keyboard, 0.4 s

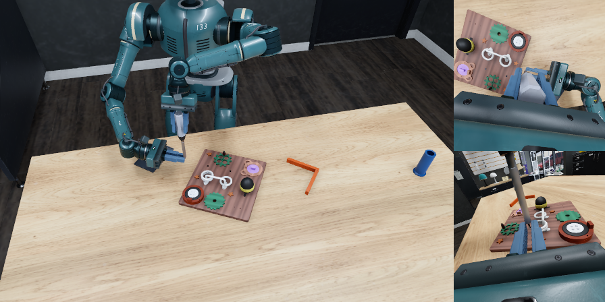R -174 947 891, 98 10 -15, -15 0 -99, 9. L -165 791 880, -5 94 -34, -99 1 16, 28. Base. Camera 1044, 0 72 70, 100 1 0

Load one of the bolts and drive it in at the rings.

R> a15 w3 x1 L> r7 x27
